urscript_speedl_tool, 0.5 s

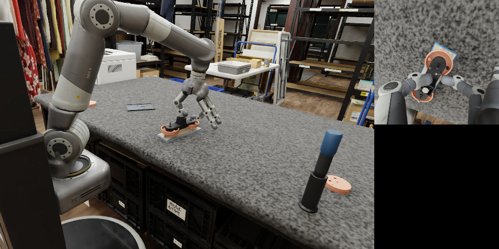R 33 361 918, -12 99 5, 91 13 -39, 17, tips 0 -21 158, 30 125 157, 0 19 160, -30 124 157. Base. Camera 427, 3 40 92, 100 -7 0

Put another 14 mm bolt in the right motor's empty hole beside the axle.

speedl(in_tool([-0.004, 0.009, 0.028, 0.00, 0.02, 0.20]), a=5)
rq_move(227)
set_thumb([0.000, 0.000, 0.000])
set_index([0.000, 0.000, 0.000])
set_middle([0.000, 0.000, 0.000])
set_ring([0.000, 0.000, 0.000])
set_base([0.000, 0.000, 0.000])
